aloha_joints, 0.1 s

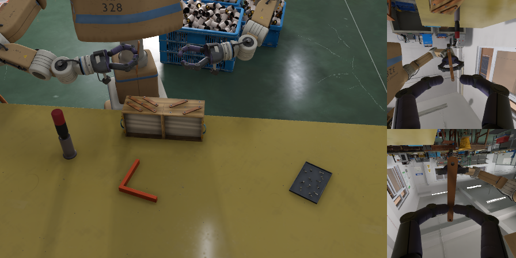R joints 56 44 -69 106 -8 30 -18, 400 -19 1103, 5 99 14, -99 4 10, 7, tips 0 -13 130, 0 10 130. L joints 70 57 -86 100 -5 46 -22, 403 112 1061, 0 -100 -3, 100 0 -1, 29, tips 0 23 130, 0 -22 131. Torso joints 492. Base. Camera 1437 -134 1781, -69 20 -70, 27 96 1
[1.217, 0.994, -1.505, 1.746, -0.093, 0.810, -0.390, 0.23, 0.000, 0.023, 0.130, 0.000, -0.022, 0.131, 0.983, 0.768, -1.199, 1.842, -0.137, 0.526, -0.323, 0.05, 0.000, -0.013, 0.130, 0.000, 0.010, 0.130, 0.492, 0.000, 0.000, 0.000]

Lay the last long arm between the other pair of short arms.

[1.188, 0.959, -1.499, 1.753, -0.065, 0.775, -0.395, 0.23, 0.000, 0.023, 0.130, 0.000, -0.022, 0.131, 0.941, 0.618, -1.242, 1.733, -0.056, 0.552, -0.429, 0.00, 0.000, -0.008, 0.127, 0.000, 0.003, 0.126, 0.496, 0.000, 0.000, 0.000]
